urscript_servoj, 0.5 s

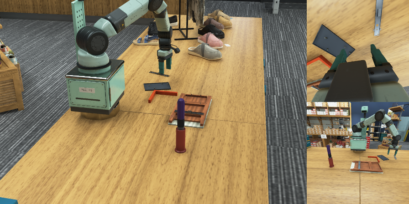R joints -48 61 25 87 -35 40 -75, 238 463 76, 0 0 -100, 29 96 0, 76. Camera 688 -1697 901, -21 88 -43, 97 23 -1
servoj([-0.8442, 1.0657, 0.4296, 1.5127, -0.6024, 0.6997, -1.3039])
rq_move(49)

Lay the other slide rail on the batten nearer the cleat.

servoj([-1.0119, 1.2121, 0.4477, 1.1614, -0.5512, 0.8847, -1.2476])
